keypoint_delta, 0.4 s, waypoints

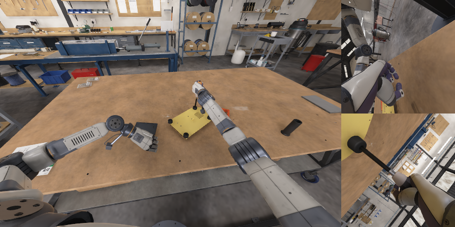R 225 391 721, 60 6 80, -80 11 59, 0, tips 35 64 103, 21 38 67, 5 37 67, -9 33 64, -22 31 61. L -88 522 332, 42 82 39, -72 5 69, 3, tips 17 -34 107, 18 -60 108, 6 -43 74, -10 -40 66, -21 -39 59. Base. Head 12 42. Camera 579, 0 67 74, 100 0 0

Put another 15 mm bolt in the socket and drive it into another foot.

R501495499499500501499500501t499501499i501509489m500509490r499511490l500508486 L500500500497500503503500497t501500500i500500500m500500500r500500499l500500500 B500500500 E500500
